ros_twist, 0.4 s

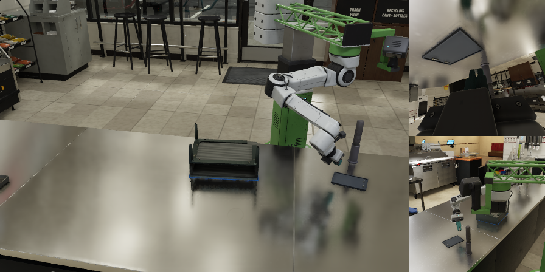R 625 -169 89, -28 66 -70, -93 -37 2, 6. Base. Camera 1852 -1168 965, -85 26 -45, 30 95 -1

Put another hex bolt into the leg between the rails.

twist: {linear: {x: -0.118, y: -0.178, z: 0.094}, angular: {x: -0.39, y: -0.17, z: -0.69}}
gripper: {position: 0.000}
cmd_vel: {linear: {x: 0.000, y: 0.000}, angular: {z: 0.000}}
